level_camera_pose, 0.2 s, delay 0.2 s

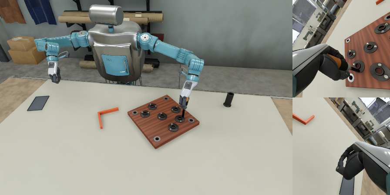R -596 646 977, 0 100 -1, 0 -1 -100, 0, tips 18 41 105, 20 52 108, 7 44 64. L 193 660 743, 8 100 -4, 50 0 86, 27, tips 15 -20 124, 24 -63 125, 6 -60 125. Base. Camera 1550, -2 63 78, 100 3 0
R351662494500600499500499400000t500500500i500500500m500500500 L548665436508600496550500586027t500500500i500500500m500500500 B500500500

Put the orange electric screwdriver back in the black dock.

Rt500502498i500498499 L548666436508600496550500586008t500488498i499505499m500505498
